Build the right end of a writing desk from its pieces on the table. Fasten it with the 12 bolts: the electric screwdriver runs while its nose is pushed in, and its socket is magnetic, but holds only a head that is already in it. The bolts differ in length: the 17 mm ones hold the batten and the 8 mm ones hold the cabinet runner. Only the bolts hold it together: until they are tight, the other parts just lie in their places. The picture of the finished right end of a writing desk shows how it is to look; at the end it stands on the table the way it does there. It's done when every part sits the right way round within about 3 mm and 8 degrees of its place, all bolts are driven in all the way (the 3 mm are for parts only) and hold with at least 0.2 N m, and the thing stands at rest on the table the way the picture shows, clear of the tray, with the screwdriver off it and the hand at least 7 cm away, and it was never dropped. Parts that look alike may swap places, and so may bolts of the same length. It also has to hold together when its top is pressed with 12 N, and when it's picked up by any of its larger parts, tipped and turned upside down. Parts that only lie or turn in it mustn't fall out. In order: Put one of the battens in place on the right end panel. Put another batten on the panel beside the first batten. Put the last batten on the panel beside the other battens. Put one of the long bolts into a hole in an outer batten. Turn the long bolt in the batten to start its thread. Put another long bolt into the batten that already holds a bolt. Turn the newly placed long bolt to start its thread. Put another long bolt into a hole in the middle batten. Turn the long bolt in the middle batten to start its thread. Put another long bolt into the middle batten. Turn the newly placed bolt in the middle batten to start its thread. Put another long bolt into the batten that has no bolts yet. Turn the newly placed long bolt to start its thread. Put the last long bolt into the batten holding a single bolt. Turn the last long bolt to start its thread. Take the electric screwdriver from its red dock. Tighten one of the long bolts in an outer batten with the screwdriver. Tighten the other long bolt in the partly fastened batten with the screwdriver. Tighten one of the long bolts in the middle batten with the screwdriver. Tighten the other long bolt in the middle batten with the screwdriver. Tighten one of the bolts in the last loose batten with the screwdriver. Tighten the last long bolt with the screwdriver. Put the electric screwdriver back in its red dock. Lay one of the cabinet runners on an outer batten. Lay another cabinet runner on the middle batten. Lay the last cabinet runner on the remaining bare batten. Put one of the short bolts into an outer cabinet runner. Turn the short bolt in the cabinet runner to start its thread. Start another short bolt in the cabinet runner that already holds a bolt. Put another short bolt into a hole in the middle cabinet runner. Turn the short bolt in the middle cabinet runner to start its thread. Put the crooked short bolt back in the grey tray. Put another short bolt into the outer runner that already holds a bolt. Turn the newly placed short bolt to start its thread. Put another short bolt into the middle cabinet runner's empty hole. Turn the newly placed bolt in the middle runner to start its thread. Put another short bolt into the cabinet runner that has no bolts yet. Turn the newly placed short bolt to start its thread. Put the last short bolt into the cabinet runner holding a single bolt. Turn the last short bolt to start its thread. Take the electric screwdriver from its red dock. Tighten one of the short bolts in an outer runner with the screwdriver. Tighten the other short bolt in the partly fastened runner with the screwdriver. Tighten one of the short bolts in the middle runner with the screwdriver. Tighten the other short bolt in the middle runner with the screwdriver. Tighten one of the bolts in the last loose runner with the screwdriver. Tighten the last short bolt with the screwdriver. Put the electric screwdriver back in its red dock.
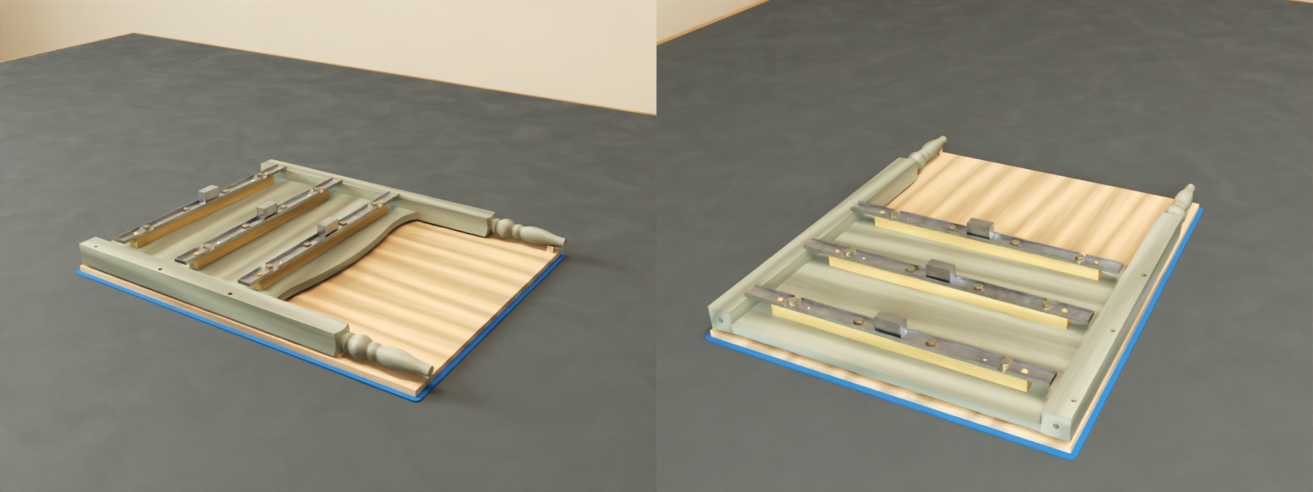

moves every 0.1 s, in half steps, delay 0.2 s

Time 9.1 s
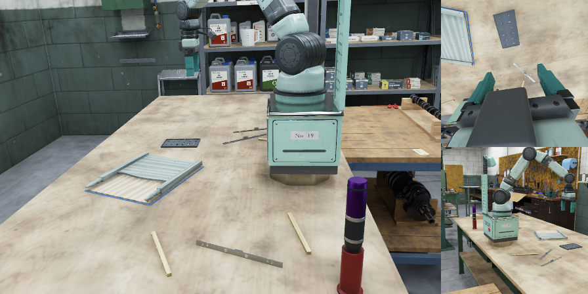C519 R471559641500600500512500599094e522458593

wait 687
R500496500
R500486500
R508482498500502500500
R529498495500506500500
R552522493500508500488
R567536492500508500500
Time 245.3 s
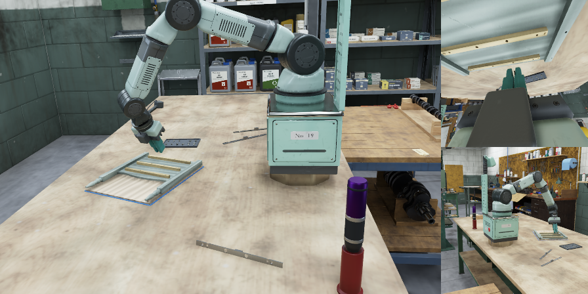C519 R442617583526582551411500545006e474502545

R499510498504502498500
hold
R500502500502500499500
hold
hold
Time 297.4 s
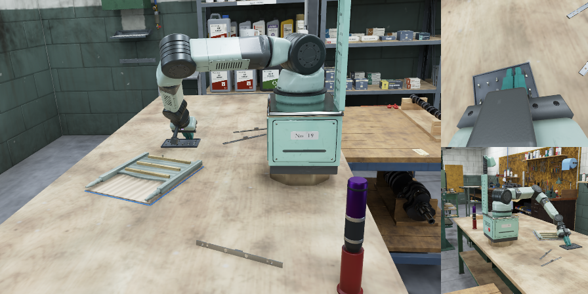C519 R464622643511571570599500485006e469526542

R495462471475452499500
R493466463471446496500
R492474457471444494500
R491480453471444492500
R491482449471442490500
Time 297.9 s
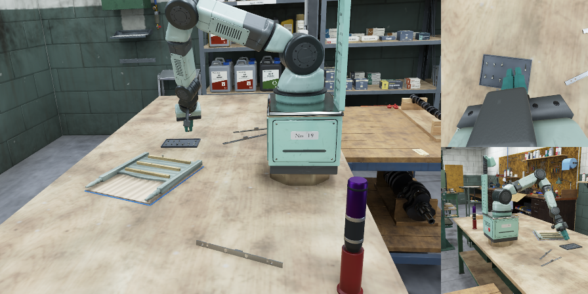C519 R463612635486585551596499529006e479492566

R490486447472442484500
R490488447474442484500
R492490446477442480500
R492490446481442478500
R492492446481442476500
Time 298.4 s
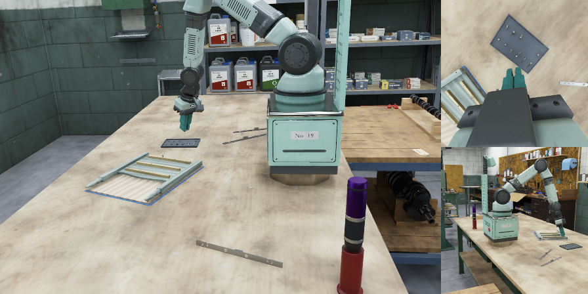C519 R460608620480597517563499578006e496477589

R493496445482442473500
R493500445486444471500
R491502444490444471500
R490504443495444471500
R492506442497442470500e467532492
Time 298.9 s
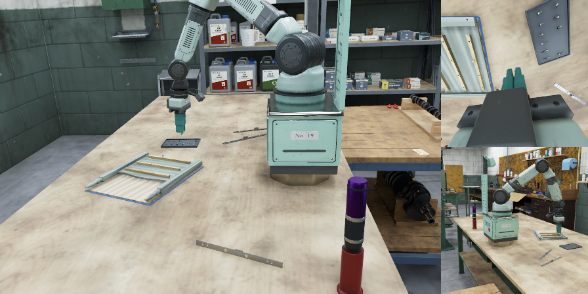C519 R458607606499600501519499598006e501479601

R491508444499444471500
R491508444504444471500
R492510446508444471500
R490512447511442472500
R492516451512444474500
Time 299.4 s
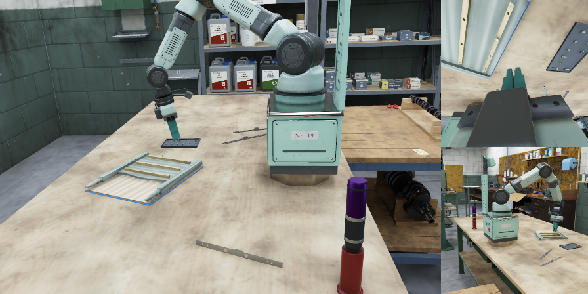C519 R456609591524596510466499594006e490487594

R492518455515446475500
R493518463515452481500
R494518465514456484500e468530442
R497518475515462486500
R496516482513468489500
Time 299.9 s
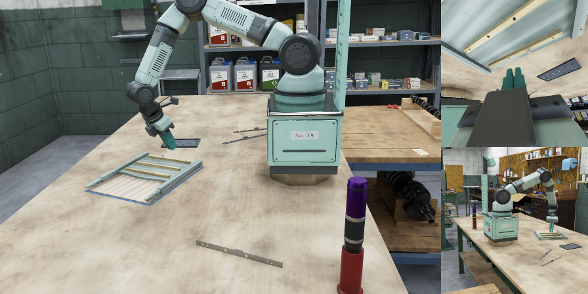C519 R454614580533587536426500568006e479496577

R499514489510476493500
R500510491509482496500
R502510495507486496500
R501508497505490497500
R500506500504492498500
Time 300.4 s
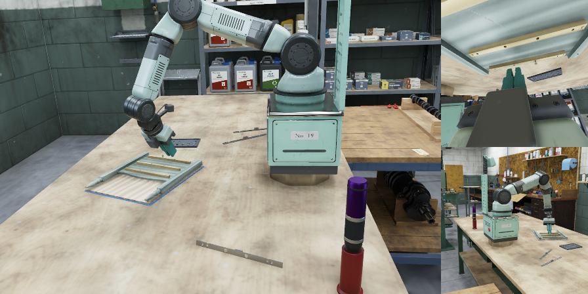C519 R454617577529581551413500550006e475500568

R500506500502494499500
R500504500
hold
hold
hold
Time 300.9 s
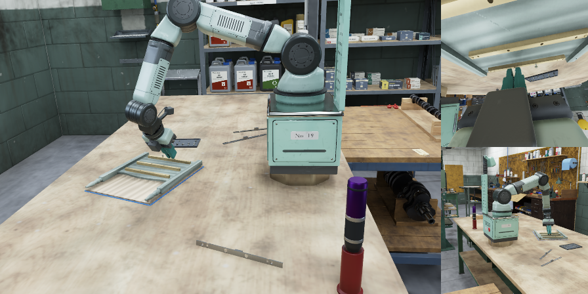C519 R454618577527580554411500546006e474502566

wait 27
R501502502
R502504504
R502506504
hold
R501504502
hold
hold
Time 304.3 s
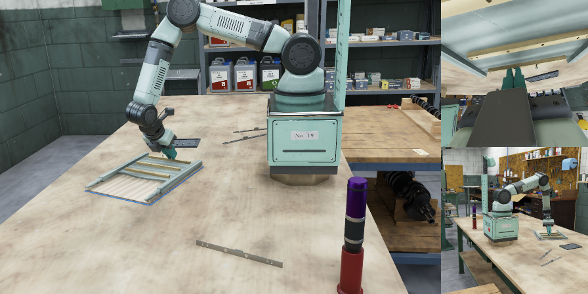C519 R454619577527580554411500546006e474502566

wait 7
R500502500
R500504500
R498506501
hold
R500504500
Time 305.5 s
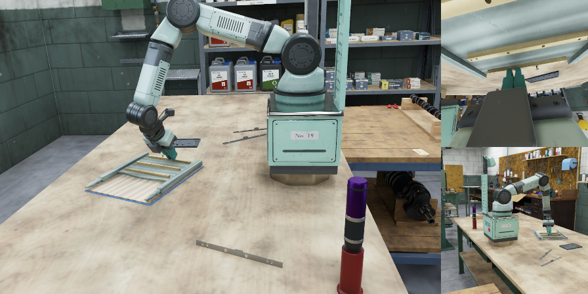C519 R454620577527580554411500546006e474503566

R500504500
R500500500
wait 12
R502502499
hold
R500500500
hold
hold
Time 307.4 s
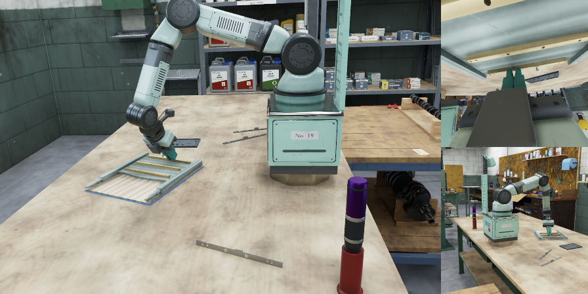C519 R454620577527580554411500546006e474503566

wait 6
R501500502
hold
hold
hold
R500502500
R500504500
R500500500
hold
hold
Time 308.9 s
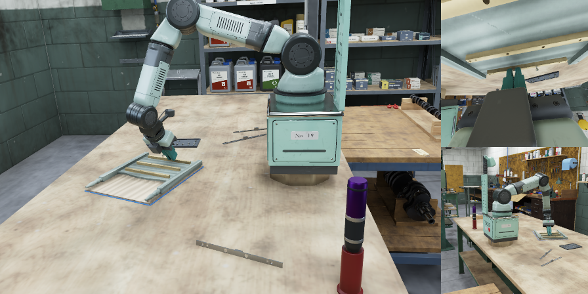C519 R454620578527580554411500546006e474503566

hold
hold
hold
hold
hold
hold
hold
hold
R497500499
hold
R500502500
hold
R500500500
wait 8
R503500501
hold
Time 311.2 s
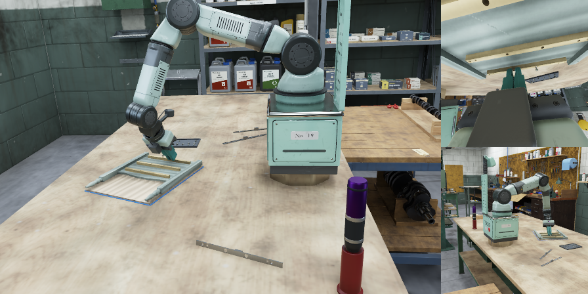C519 R454620577527580554411500546006e474503566

hold
hold
R499502498
hold
R500500500
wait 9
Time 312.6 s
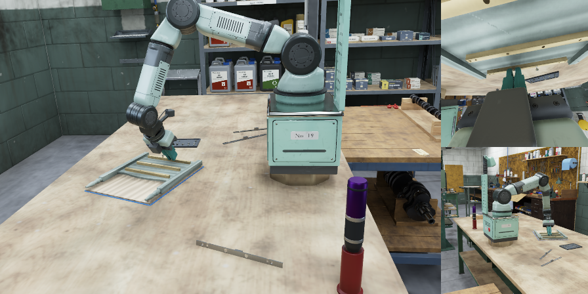C519 R454620578527580554411500546006e474503566

hold
R501500502
hold
R500502500
R500504500
R500500500
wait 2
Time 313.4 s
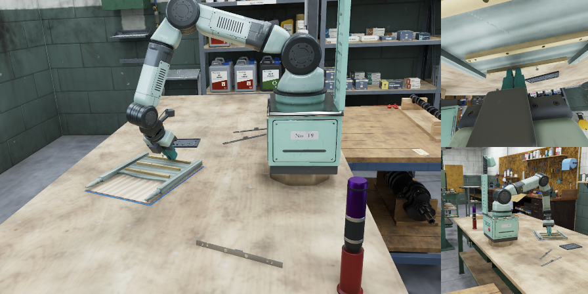C519 R454620578527580554411500546006e474503566

hold
hold
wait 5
R499500498
R500500496
hold
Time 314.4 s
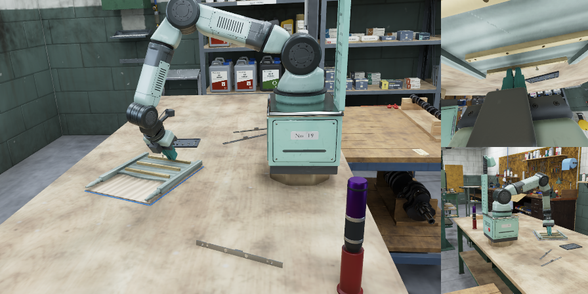C519 R454620578527580554411500546006e474503566

R499502498
R500504500
R500500500
hold
hold
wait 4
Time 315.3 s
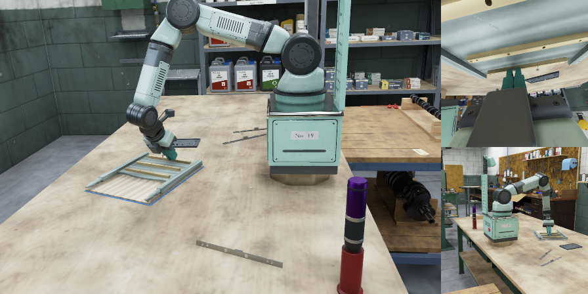C519 R454620577527580554411500546006e474503566

hold
hold
R500498500
R498494501
R498492501
R498492501
R500492500
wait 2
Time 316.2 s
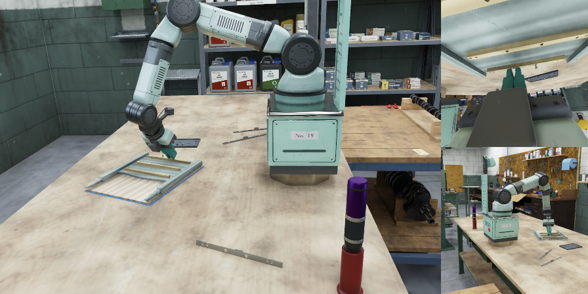C519 R454619577527580554411500546006e474502566

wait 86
R500504500
R502506499
R502504499500500500504
R502502499
R502502499
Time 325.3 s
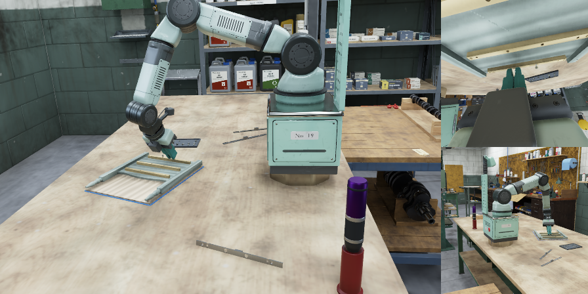C519 R454619577527580554411500546006e474502566

hold
R500502500
hold
hold
hold
hold
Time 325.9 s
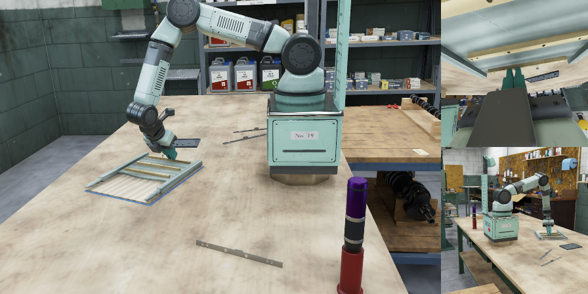C519 R454620577527580554411500546006e474502566

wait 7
R500502500
R503504501
R503504501
R503504501
R500504500
R500504500
R500504500
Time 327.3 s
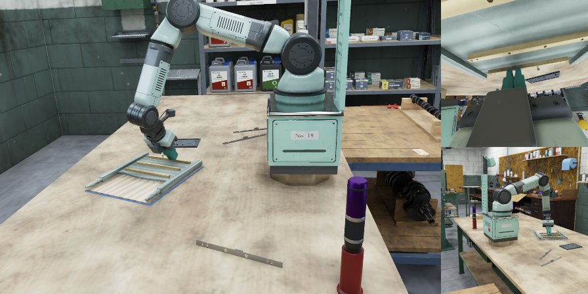C519 R455621577527580554411500546006e474503566

R500504500
R500504500
R500504500
R500504500
hold
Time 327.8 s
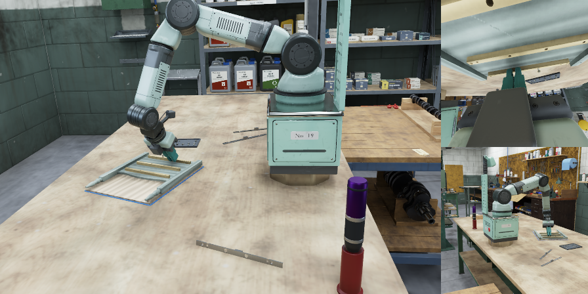C519 R455622577527580554411500546006e473504566

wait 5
R500500500500500500514
R500498500500500500510
hold
hold
hold
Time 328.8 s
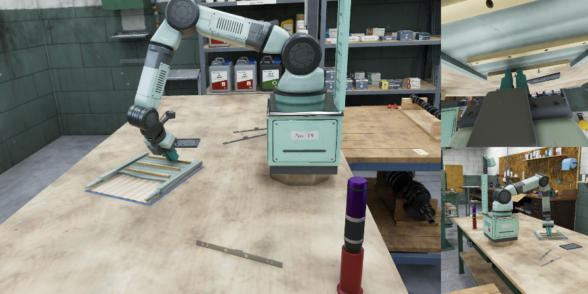C519 R455622577527580554411500546016e473504565

hold
hold
hold
hold
hold
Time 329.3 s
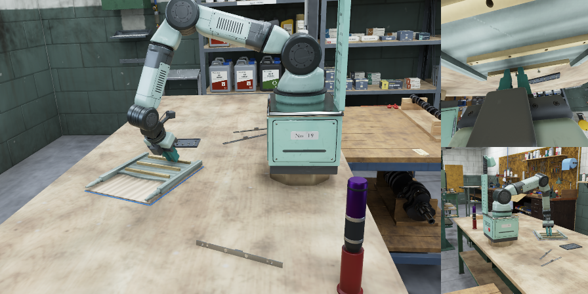C519 R455622577527580554411500546016e473504565

hold
hold
hold
hold
hold
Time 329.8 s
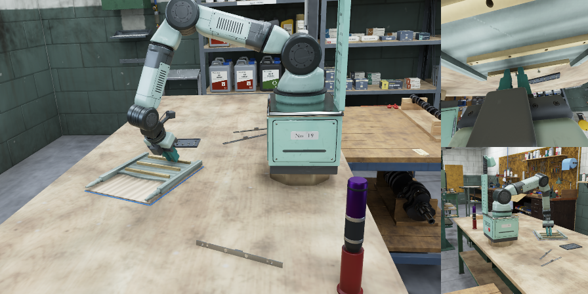C519 R455622577527580554411500546016e473504565

hold
hold
hold
hold
hold
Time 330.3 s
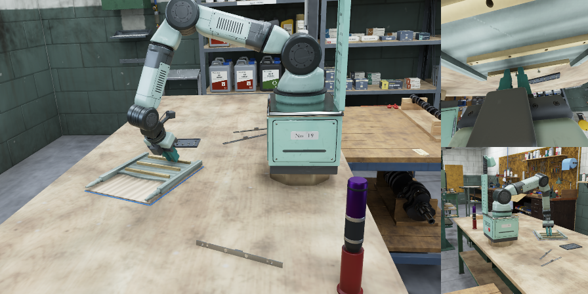C519 R455622577527580554411500546016e473504565

hold
R500500500498500501503
R499500503491500504500
R498498505480500510500
R501496506469500518500
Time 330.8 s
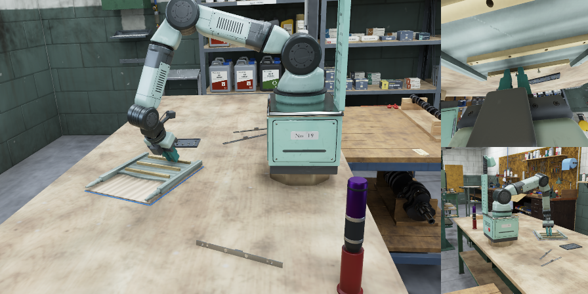C519 R454622578526582551411500546019e474503567

R502496504460500522500
R502498504452500525500
R502498504451496524500
R502498504457482521500
R502498504463466516500
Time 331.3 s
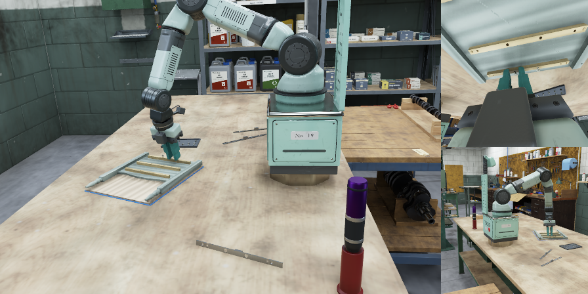C519 R455621579509598518411500545019e484492586

R503500501477442507500e535512576
R501500502490424503500
R500502500498416501500
R500504500500420500500
R500504500500438500500
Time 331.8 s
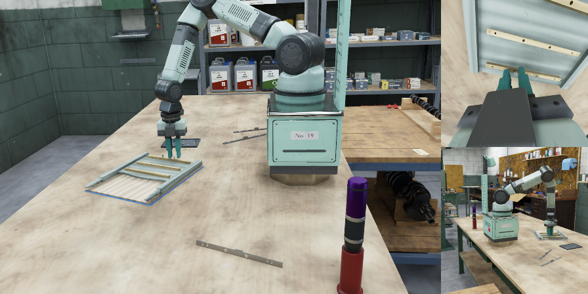C519 R455621579500600500401500490019e491493603

R500502500500456500500
R500500500500478500500
R500500500
hold
hold
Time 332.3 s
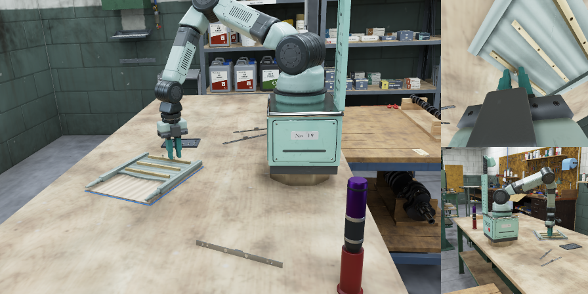C519 R455622579500600500410500457019e492495606

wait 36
R500500500500500500495
hold
hold
R500500500500500500496
hold
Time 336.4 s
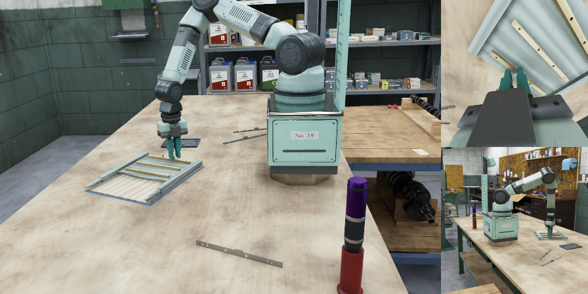C519 R455622579500600500410500457010e492495606

R500500500500500500497
hold
R500500500500500500497
hold
hold
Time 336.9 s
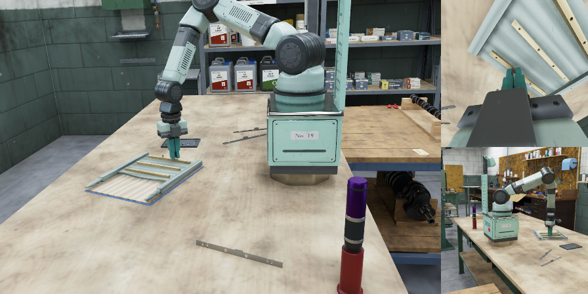C519 R455622579500600500410500457006e492495606

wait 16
R499502498
R497502499
hold
hold
R496502497
hold
R499502498
R500502500
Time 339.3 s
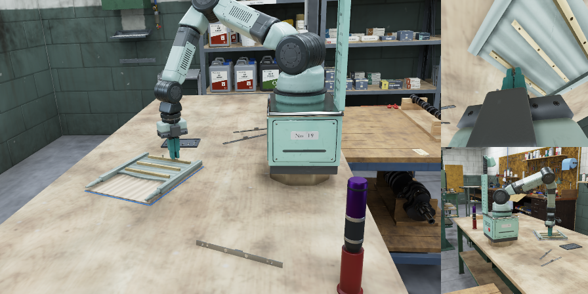C519 R455622579500600500410500457006e492496606

R503500501
hold
R500502500
hold
R500504500500514500500
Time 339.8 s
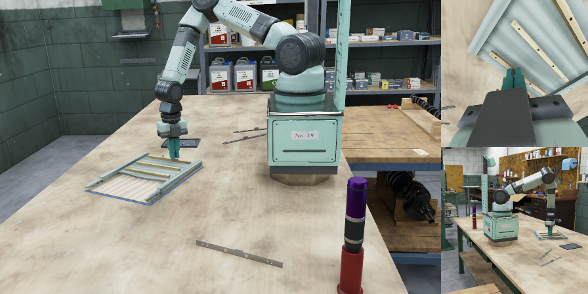C519 R455622579500600500410500457006e492495606

R500504500500532500500
R500502500499556498500
R500502500499578498500
R500502500500588500500
R500502500500594500500
